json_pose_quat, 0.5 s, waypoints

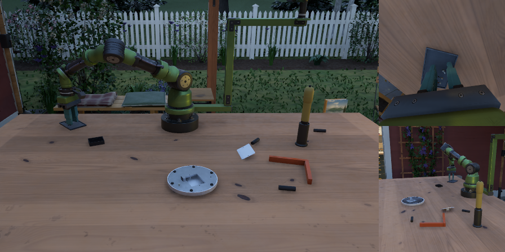R -1 -485 29, 0 0 -100, 94 -35 0, 26. Camera 1311 31 539, -92 1 -38, 1 100 0
{"arm": {"position": [-0.001, -0.485, 0.029], "rotation": [0.000, 0.823, 0.568, 0.001], "gripper": 0.026}}

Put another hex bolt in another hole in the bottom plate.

{"arm": {"position": [-0.003, -0.487, 0.025], "rotation": [0.000, 0.784, 0.621, 0.001], "gripper": 0.020}}
